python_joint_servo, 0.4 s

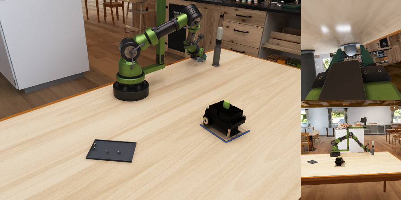R joints -60 62 47 99 -165 28 -70, -79 611 23, -23 79 -57, -96 -27 0, 56. Camera 875 -647 553, -66 58 -48, 66 75 0
arm.servo_j([-1.042, 1.078, 0.815, 1.729, -2.872, 0.489, -1.229])
arm.gripper.move(0.056)

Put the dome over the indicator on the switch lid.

arm.gripper.move(0.050)
